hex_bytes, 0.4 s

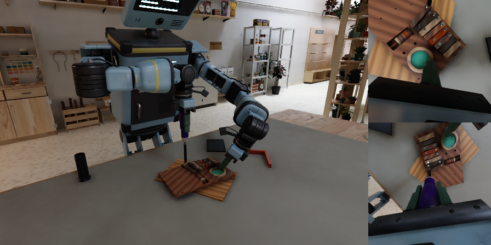R -7 275 770, 0 100 0, 39 0 -92, 34. L 141 428 730, -47 85 23, 44 0 90, 0. Base. Camera 472, -1 31 95, 100 3 0

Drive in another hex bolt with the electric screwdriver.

800800800800800800D0F800800800800800800FF8800800800
